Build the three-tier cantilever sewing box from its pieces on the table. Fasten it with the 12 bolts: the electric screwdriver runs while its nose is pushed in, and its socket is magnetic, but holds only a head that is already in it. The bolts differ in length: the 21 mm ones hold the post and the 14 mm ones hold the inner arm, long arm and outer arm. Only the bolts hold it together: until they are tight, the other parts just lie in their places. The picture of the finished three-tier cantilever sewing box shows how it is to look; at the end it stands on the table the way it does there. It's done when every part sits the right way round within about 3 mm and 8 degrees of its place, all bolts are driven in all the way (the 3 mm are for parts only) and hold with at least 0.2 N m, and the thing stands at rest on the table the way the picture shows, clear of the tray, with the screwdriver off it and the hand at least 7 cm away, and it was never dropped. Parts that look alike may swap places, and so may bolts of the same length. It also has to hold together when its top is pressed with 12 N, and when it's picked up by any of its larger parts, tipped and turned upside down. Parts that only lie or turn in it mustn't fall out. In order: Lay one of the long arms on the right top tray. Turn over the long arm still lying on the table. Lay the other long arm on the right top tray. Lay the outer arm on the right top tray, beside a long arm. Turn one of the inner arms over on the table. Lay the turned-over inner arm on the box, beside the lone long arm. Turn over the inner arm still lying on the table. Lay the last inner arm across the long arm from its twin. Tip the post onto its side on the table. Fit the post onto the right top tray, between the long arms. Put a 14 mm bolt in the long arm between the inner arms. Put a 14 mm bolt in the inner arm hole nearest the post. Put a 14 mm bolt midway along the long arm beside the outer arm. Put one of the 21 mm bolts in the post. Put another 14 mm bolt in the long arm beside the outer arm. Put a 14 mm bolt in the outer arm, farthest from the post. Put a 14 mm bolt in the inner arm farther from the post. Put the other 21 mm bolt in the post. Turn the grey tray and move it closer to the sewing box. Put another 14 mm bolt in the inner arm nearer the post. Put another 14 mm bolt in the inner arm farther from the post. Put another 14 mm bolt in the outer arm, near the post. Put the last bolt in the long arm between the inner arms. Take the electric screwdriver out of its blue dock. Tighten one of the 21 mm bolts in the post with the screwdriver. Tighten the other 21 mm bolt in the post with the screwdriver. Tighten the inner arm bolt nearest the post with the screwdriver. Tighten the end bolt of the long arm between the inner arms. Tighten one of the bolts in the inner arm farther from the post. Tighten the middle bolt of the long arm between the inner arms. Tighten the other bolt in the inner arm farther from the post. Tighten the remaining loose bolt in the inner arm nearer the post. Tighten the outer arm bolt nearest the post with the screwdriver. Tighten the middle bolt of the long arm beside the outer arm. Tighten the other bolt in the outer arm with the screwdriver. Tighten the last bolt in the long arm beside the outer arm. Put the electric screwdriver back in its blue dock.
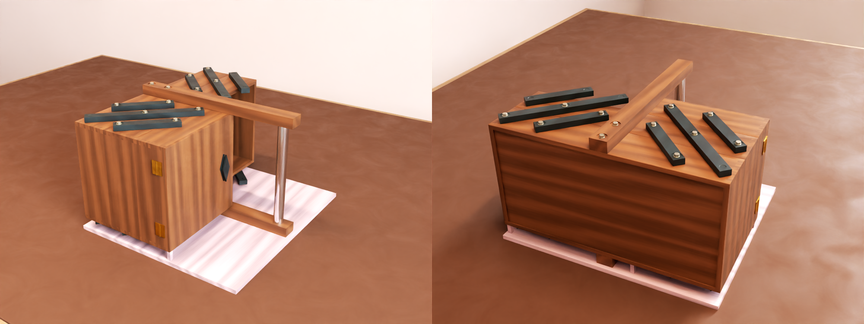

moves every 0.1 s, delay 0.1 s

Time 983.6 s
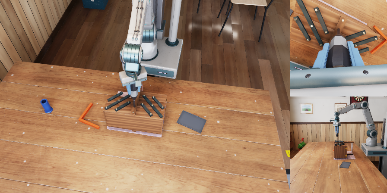C553 R488715420499600500407499464034e499630503

hold
hold
R500504499
hold
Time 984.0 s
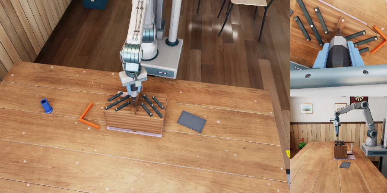C553 R488715420499600500407499464034e499630503

hold
R500503500
hold
hold
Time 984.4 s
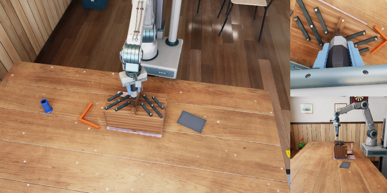C553 R488715420499600500407499464034e499630503

hold
hold
hold
R500504500
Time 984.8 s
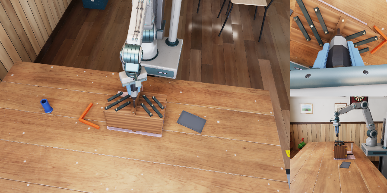C553 R488715420499600500407499464034e499630503

hold
hold
hold
hold
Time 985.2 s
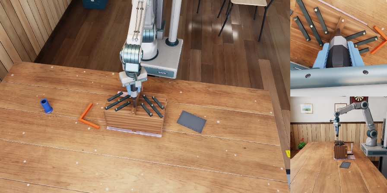C553 R488716420499600500407499464034e499630503

hold
hold
hold
R500504500
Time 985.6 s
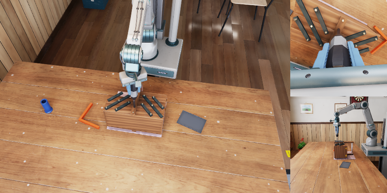C553 R488716420499600500407499464034e499630503

hold
hold
R500504500
hold
